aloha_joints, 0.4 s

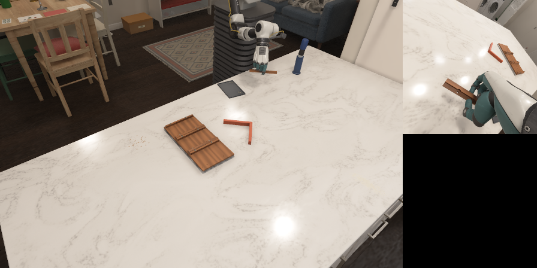R joints 39 16 80 -4 -89 38, 589 -401 70, -5 10 -99, 72 -69 -10, 6, tips 17 31 107, 18 60 108, 7 45 63, -10 43 56, -22 42 51. Torso joints 276. Base. Camera 1497 -1433 832, -61 42 -67, 58 82 -1
[0.687, 0.287, 1.404, -0.062, -1.559, 0.655, 0.07, 0.017, 0.031, 0.107, 0.018, 0.060, 0.108, 0.007, 0.045, 0.063, -0.010, 0.043, 0.056, -0.022, 0.042, 0.051, 0.276, 0.000, 0.000, 0.000]

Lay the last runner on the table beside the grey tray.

[0.651, 0.281, 1.393, -0.062, -1.513, 0.662, 0.00, 0.017, 0.034, 0.105, 0.019, 0.054, 0.105, 0.007, 0.045, 0.063, -0.010, 0.043, 0.056, -0.021, 0.042, 0.051, 0.276, 0.000, 0.000, 0.000]
